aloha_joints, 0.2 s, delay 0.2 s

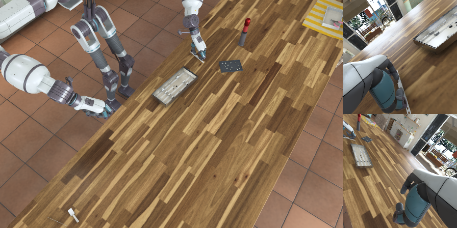R joints 70 96 -65 104 109 -44 -30, 558 -581 283, 0 0 -100, 86 51 0, 17, tips 25 32 133, 26 85 135, 9 55 93. L joints 94 57 -120 108 21 -36 79, 624 261 5, 0 0 -100, -97 25 0, 17, tips 24 -32 133, 25 -85 136, 9 -54 93. Torso joints 523. Base. Camera 1247 -948 1469, -29 42 -86, 82 57 0
[1.635, 1.002, -2.091, 1.886, 0.363, -0.631, 1.384, 0.14, 0.024, -0.032, 0.133, 0.025, -0.085, 0.136, 0.009, -0.054, 0.093, 1.226, 1.672, -1.138, 1.819, 1.896, -0.774, -0.532, 0.15, 0.025, 0.032, 0.133, 0.026, 0.085, 0.135, 0.009, 0.055, 0.093, 0.523, 0.000, 0.000, 0.000]

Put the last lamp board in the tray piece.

[1.622, 0.999, -2.084, 1.879, 0.350, -0.628, 1.391, 0.14, 0.024, -0.032, 0.133, 0.025, -0.085, 0.136, 0.009, -0.054, 0.093, 1.226, 1.672, -1.138, 1.818, 1.897, -0.774, -0.533, 0.15, 0.025, 0.032, 0.133, 0.026, 0.085, 0.135, 0.009, 0.054, 0.093, 0.523, 0.000, 0.000, 0.000]
